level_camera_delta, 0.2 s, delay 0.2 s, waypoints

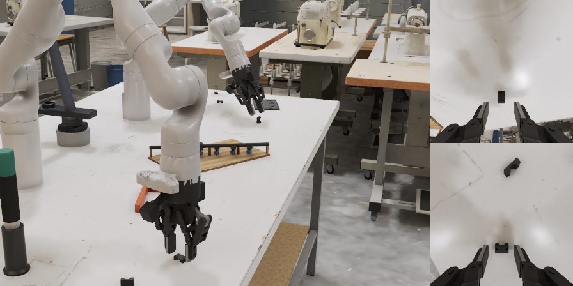R -58 533 994, 0 100 -1, -79 0 62, 43. L 149 512 1968, 36 87 -35, 70 0 71, 42. Camera 1326, 0 31 95, 100 -1 0

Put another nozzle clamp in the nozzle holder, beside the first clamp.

R500505500500500500500 L500500500500500500500
